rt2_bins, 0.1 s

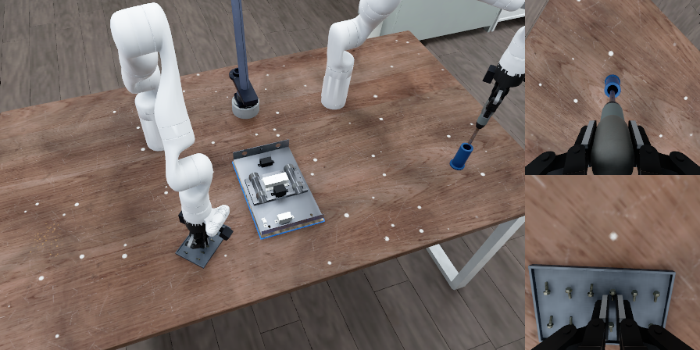R 506 -286 30, 0 0 -100, 71 -70 0, 7. L 478 594 260, 0 0 -100, 64 -77 0, 34. Camera 1131 -337 1096, -58 21 -78, 32 95 1

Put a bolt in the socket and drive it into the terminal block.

0 128 128 127 128 128 128 229 128 128 128 128 128 128 254
